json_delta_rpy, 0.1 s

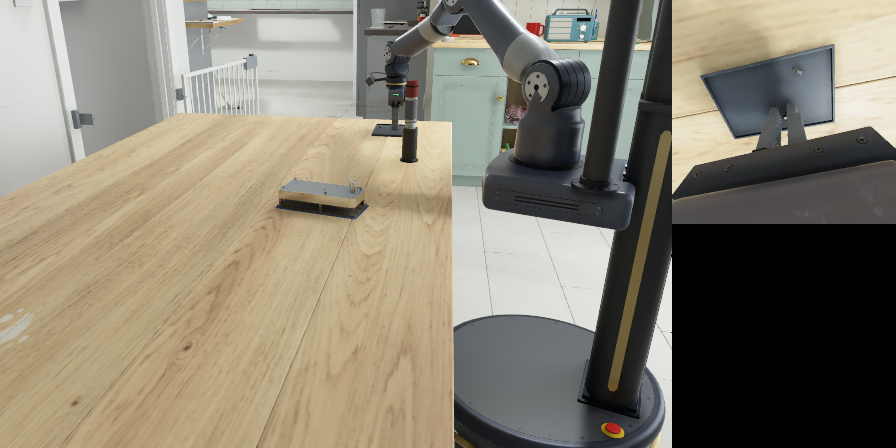R 571 -328 16, 0 0 -100, 39 -92 0, 11. Base. Camera -123 1369 429, 44 -82 -38, -88 -47 0

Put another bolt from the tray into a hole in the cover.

{"arm": {"position": {"x": -0.4, "y": 0.5, "z": -0.3}, "grip": 0.06}}
